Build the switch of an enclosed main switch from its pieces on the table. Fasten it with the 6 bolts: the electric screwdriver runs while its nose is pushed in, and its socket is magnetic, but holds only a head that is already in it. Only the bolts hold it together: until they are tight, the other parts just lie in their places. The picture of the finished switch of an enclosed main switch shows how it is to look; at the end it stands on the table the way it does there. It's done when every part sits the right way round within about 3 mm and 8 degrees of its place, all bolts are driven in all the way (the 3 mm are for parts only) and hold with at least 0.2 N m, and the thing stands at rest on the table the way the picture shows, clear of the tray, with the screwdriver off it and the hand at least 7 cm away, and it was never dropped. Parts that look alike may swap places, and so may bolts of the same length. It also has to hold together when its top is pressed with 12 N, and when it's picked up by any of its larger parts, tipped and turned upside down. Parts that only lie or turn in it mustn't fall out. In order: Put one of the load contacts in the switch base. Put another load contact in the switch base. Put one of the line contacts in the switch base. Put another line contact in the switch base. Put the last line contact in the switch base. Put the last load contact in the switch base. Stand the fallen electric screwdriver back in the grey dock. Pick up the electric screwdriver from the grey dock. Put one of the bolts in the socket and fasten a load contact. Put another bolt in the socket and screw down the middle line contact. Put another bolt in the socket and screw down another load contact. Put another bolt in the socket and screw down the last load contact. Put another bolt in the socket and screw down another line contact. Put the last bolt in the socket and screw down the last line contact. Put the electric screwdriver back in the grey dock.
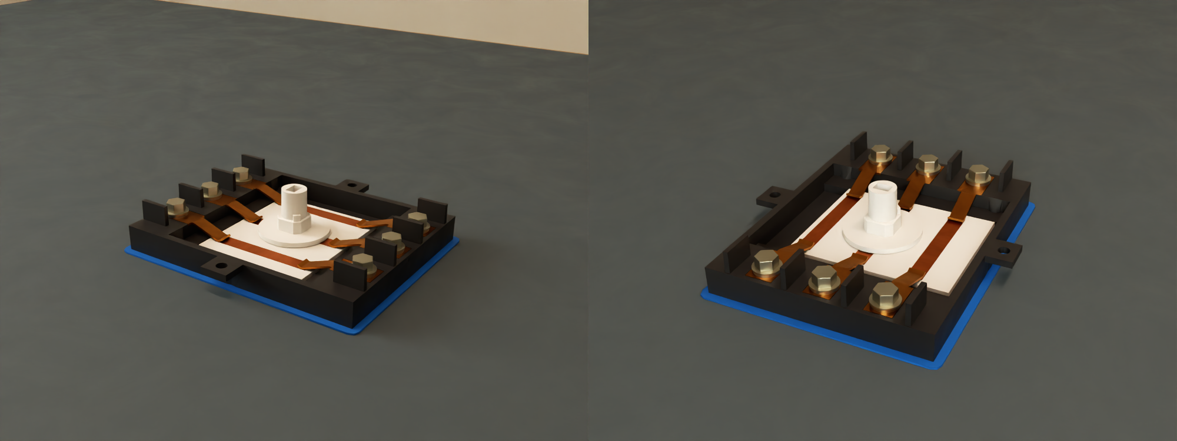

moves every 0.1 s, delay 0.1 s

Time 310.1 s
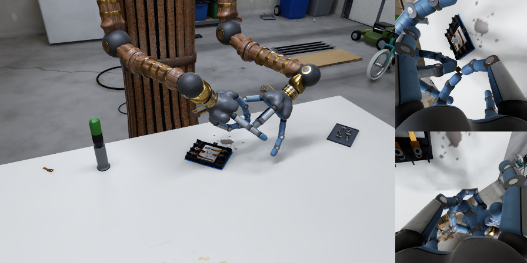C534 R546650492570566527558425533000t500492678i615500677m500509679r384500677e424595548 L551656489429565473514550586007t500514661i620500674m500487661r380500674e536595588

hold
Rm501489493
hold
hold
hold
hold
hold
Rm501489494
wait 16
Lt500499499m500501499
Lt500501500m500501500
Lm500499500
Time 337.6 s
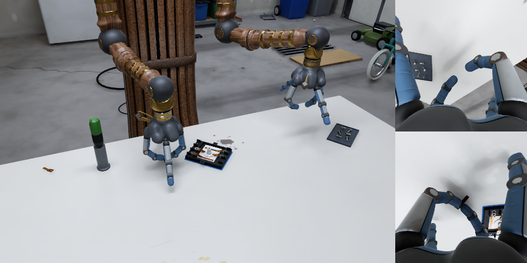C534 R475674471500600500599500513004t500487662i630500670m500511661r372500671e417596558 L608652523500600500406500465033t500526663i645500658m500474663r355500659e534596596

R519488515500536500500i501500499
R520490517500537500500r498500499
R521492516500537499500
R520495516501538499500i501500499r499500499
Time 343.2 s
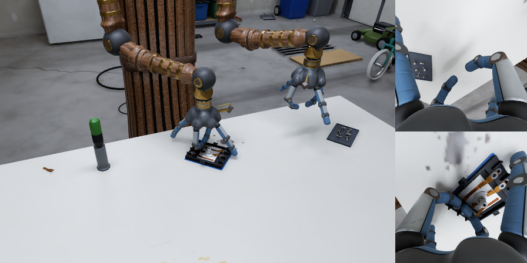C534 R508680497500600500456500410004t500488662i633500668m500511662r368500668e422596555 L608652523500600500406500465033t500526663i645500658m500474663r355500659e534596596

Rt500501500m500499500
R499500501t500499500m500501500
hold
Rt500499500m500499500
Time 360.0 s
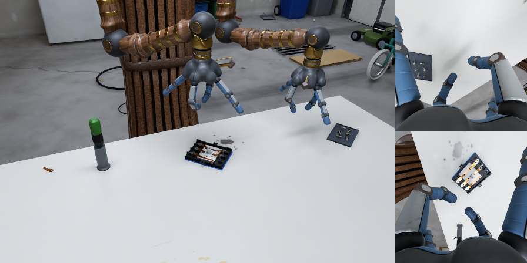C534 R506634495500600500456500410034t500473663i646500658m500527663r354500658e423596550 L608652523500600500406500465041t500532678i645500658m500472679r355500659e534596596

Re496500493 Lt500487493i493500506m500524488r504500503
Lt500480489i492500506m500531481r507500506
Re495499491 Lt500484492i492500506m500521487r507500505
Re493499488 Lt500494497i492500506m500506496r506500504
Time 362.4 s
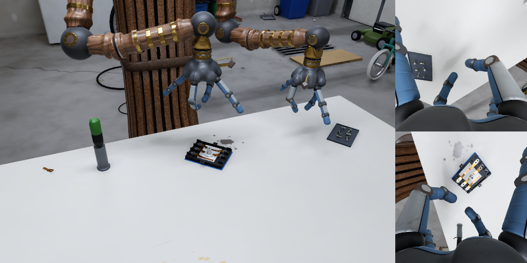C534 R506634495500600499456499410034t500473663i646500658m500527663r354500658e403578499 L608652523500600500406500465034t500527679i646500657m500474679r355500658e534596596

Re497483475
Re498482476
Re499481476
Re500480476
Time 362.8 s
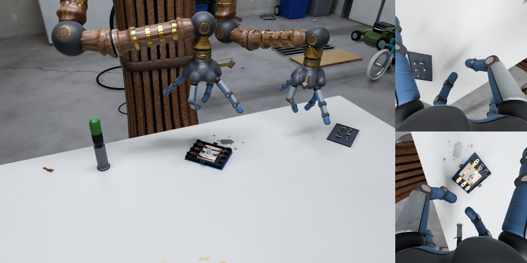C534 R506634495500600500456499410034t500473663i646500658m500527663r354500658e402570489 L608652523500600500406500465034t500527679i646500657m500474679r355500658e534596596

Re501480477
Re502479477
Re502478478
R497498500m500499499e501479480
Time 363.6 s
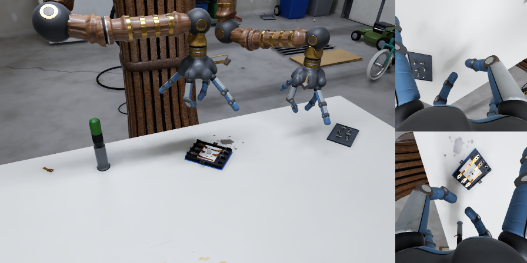C534 R498630494500600500456500410033t500474663i646500658m500526662r354500658e393555475 L608652523500600500406500465034t500527679i646500657m500474679r355500658e534596596

R450499489500499500500t500506496i492500506m500491495r508500506
R449500487i492500506m500493497r508500506e450482506
R449501489t500504498i492500506m500494497r508500506
R450501490501499501500t500501500i492500505m500498500r508500506
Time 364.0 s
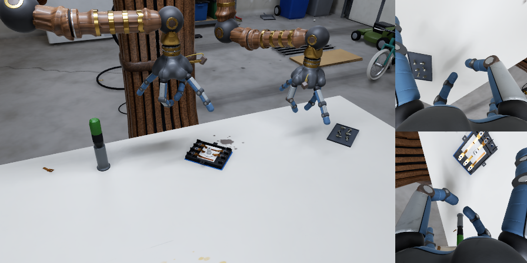C534 R476630488501600499458500409019t500479659i637500664m500518658r363500664e370547478 L608652523500600500406500465034t500527679i646500657m500474679r355500658e534596596

R450501491i492500505r508500505e455477511
R450501490t500497504i512500491m500506505r488500491
R450500490i512500491r487500490
R450500491500499501500t500499503i514500490m500504504r486500490e459473518
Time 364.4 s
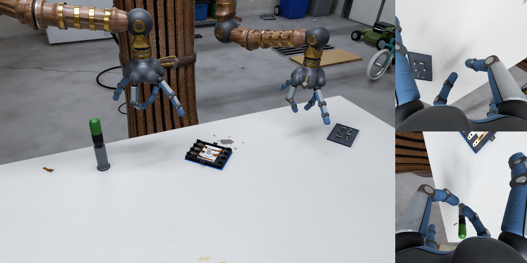C534 R453630484501600500459500409021t500479661i637500665m500519660r363500665e349537486 L608652523500600500406500465034t500527679i646500657m500474679r355500658e534596596

R450500490
R449500490e463471521
R449499491500499500500t500501500
R450499490
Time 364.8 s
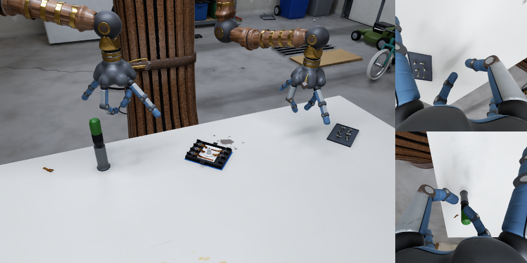C534 R430630479500600500460500408024t500478663i646500657m500522663r354500658e331524496 L607652523500600500406500465034t500527679i646500657m500474679r355500658e534596596

R451500490t500502499i498500502m500497498r501500501e472471522
R451500490t500504497i493500506m500493496r507500506
R451500490501499501500t500506496m500491494
R451500490t500504497i492500506m500494496r508500506e481473520
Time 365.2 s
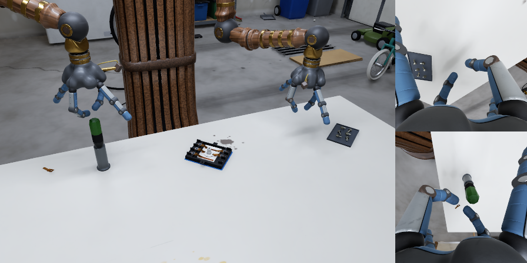C534 R408631474500600500461500408017t500481661i643500661m500518661r357500660e319511507 L607652523500600500406500465034t500527679i646500657m500474679r355500658e534596596

R451500490t500504498i492500506m500494497r508500506
R451500490500500500500t500501500i492500506m500499500r508500506e485476519
R451500490499499500500t500502500i492500505m500498500r508500505
R452501490t500500501i492500505m500500501r508500505
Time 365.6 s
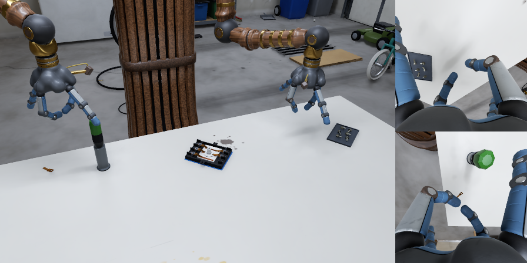C534 R385631469500600500462501407007t500486659i634500668m500512657r367500668e312501516 L607652523500600500406500465034t500527679i646500657m500474679r355500658e535597596

R458507491i492500505m500500501r508500505e495488510
R467515493500500500500t500496503i516500488m500506505r484500488
R478525495t500497503i516500489r484500489
R488535498i515500489r484500488
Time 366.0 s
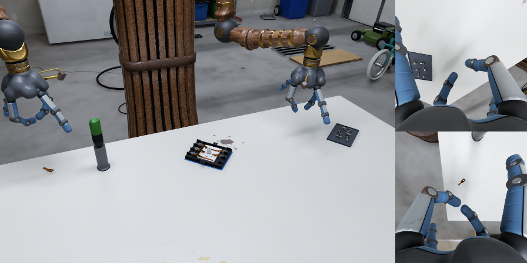C534 R368637464501600500463500407010t500484661i634500667m500514660r366500667e311500520 L607652523500600500406500465034t500527679i646500657m500474679r355500658e535596596

R495542500i507500494r493500494e508531494
R500546501
R501545502r496500496
R502540501
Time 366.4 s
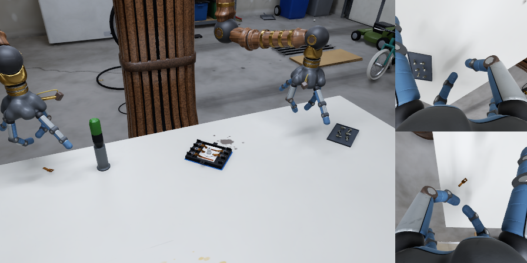C534 R366656464501600501463501407015t500483663i645500658m500517662r358500661e315515518 L607652523500600500406500465034t500527679i646500657m500474679r355500658e535596596

R501529501e510522495
R500518501
R500509501
hold
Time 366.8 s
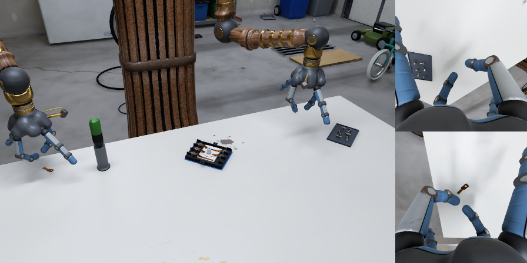C534 R366669464501600501463501407015t500483663i646500658m500517662r358500661e318522517 L607652523500600500406500465034t500527679i646500657m500474679r355500658e534596596

R500499502
hold
hold
hold
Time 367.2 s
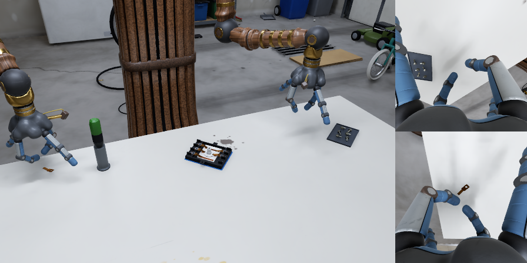C534 R366669464500600500463500407015t500483663i646500658m500517662r358500661e318522517 L607652523500600500406500465034t500527679i646500657m500474679r355500658e534596596

hold
hold
hold
R501499501500499500500
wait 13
R502501501
R506508500500501500500
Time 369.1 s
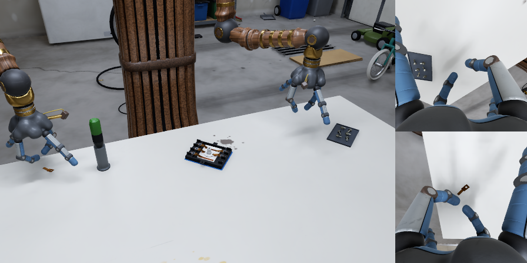C534 R366669464500600500463500407015t500483663i646500658m500517662r358500661e318523517 L607652523500600500406500465034t500527679i646500657m500474679r355500658e534596596

R510516498
R513524496500501500500
R512526495
R508521497e512517492
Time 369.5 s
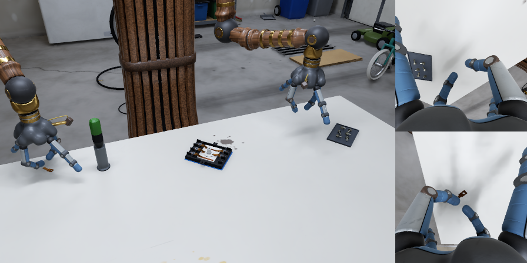C534 R370678462501600501462501408015t500483663i646500658m500517662r358500661e324532514 L607652523500600500406500465034t500527679i646500657m500474679r355500658e534596596

R504513500
R502507502e504511504
R501503502e502511509
R500502501e502510510
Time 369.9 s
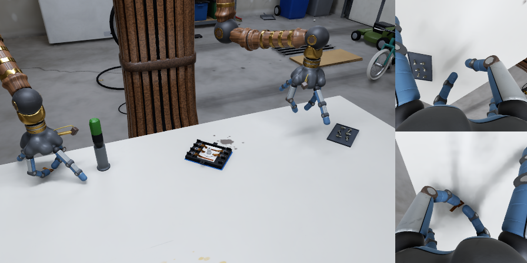C534 R372684462501600501462501408015t500483663i646500658m500517662r358500661e326536515 L607652523500600500406500465034t500527679i646500657m500474679r355500658e534596596

hold
hold
hold
Rm500499500r497500497
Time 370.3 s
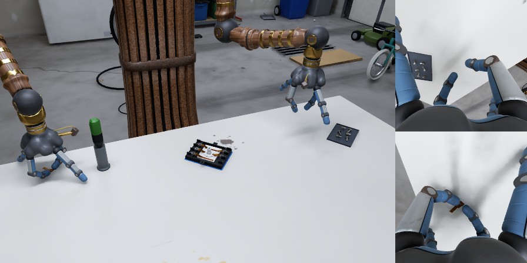C534 R372684462501600501462501407015t500483662i646500658m500517662r358500661e326538517 L607652523500600500406500465034t500527679i646500657m500474679r355500658e534596596

Rt500502499i496500503m500497498r499500499
Rt500503498i493500506m500496497r503500502
Ri492500506r505500504
R501499502i492500506m500497499r505500504
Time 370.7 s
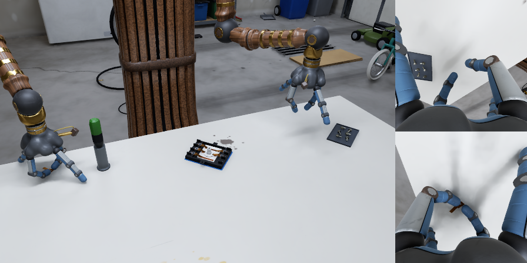C534 R372684462500600501462501408009t500485661i640500662m500514660r362500665e326538517 L607652523500600500406500465034t500527679i646500657m500474679r355500658e534596596

Ri492500506r504500503
Ri492500506
R500500501t500501500i492500505r503500502
Ri492500505r503500502
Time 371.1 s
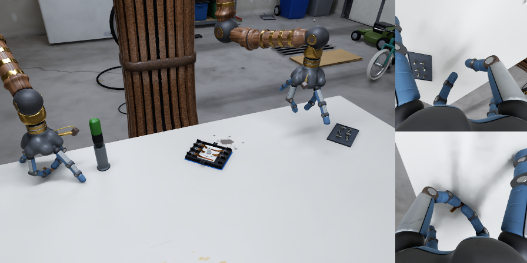C534 R372684462500600501462501408008t500485661i637500665m500513660r365500667e326538517 L607652523500600500406500465034t500527679i646500657m500474679r355500658e534596596

Ri492500505m500498499
Rt500502499i492500505
hold
Ri492500505
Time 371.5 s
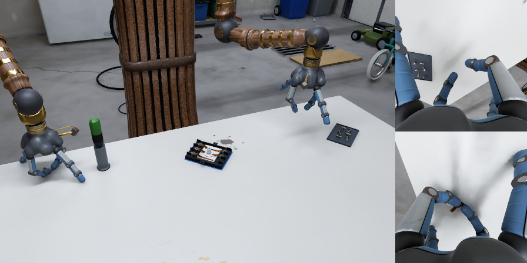C534 R372684462500600501462501408008t500486661i635500666m500513661r366500668e326538517 L607652523500600500406500465034t500527679i646500657m500474679r355500658e534596596

Ri492500505
R500500501
R500497501
R501494502m500497498
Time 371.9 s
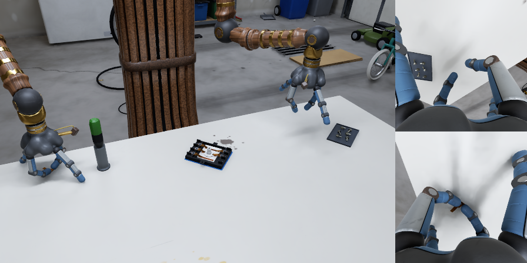C534 R372683462501600500462501408008t500486661i632500667m500513661r368500669e326537517 L607652523500600500406500465034t500527679i646500657m500474679r355500658e534596596

R501491501i493500504
R501490501i494500504
R501492501t500502499i495500503
Ri496500503
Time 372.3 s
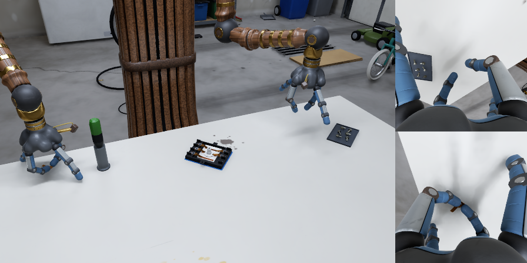C534 R372680462500600500462501408008t500486661i625500672m500513661r372500671e324535518 L607652523500600500406500465034t500527679i646500657m500474679r355500658e534596596

Ri496500502
R500499501
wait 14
Rm499497498
hold
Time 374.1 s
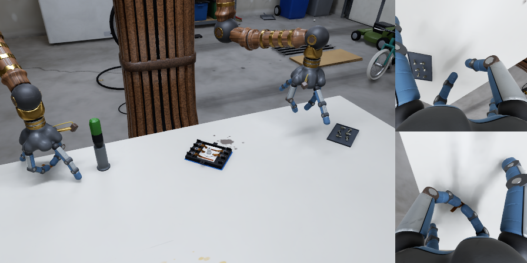C534 R372680462501600500462501407008t500486662i621500674m500513661r372500671e324535517 L607652523500600500406500465034t500527679i646500657m500474679r355500658e534596596

hold
hold
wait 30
Rm500497499
hold
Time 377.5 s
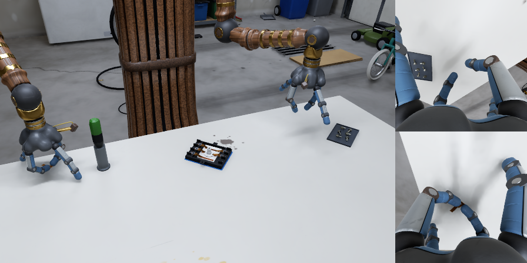C534 R372680462501600500462501407008t500486662i621500674m500513661r372500671e324535517 L607652523500600500406500465034t500527679i646500657m500474679r355500658e534596596

hold
Rm500497498
Rt500503499
hold
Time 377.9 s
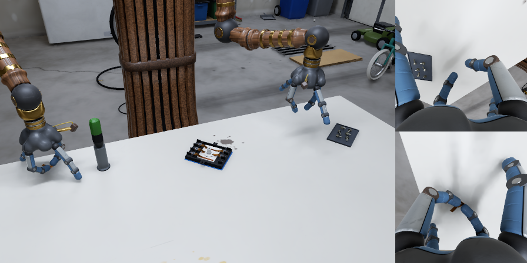C534 R372680462501600500462501407008t500486662i621500674m500513661r372500671e324535517 L607652523500600500406500465034t500527679i646500657m500474679r355500658e534596596

hold
Rm500496497
hold
hold
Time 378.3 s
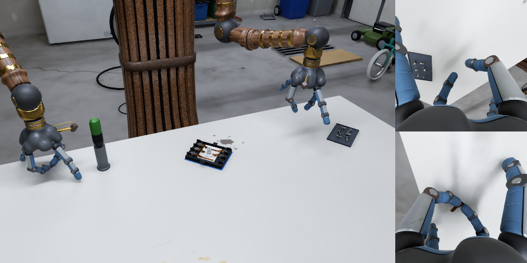C534 R372680462501600500462501407007t500486663i621500674m500513661r372500671e324535517 L607652523500600500406500465034t500527679i646500657m500474679r355500658e534596596

Rt500503498
hold
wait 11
Rm499496498
hold
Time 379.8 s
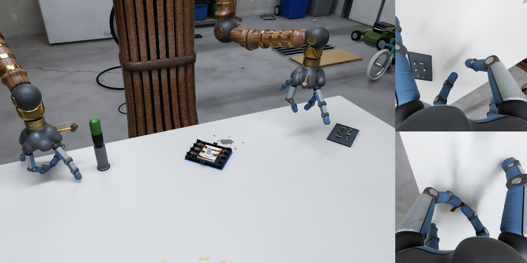C534 R372680462501600500462501407007t500486663i621500674m500513661r372500671e324535517 L607652523500600500406500465034t500527679i646500657m500474679r355500658e534596596

R501494501
R501487502
R500477501
R500468500i501500500
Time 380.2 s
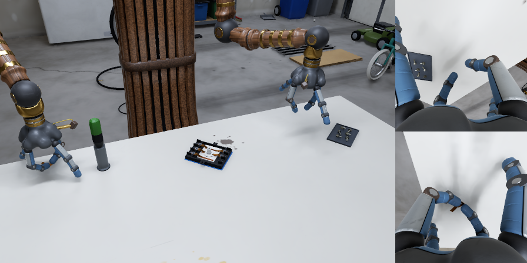C534 R372674462500600500462500407007t500486663i621500674m500513662r372500671e322532518 L607652523500600500406500465034t500527679i646500657m500474679r355500658e534596596

R501461501i502500499r495500497
R501459501i503500499
R500466501r495500496e491477499
R500476501i503500499
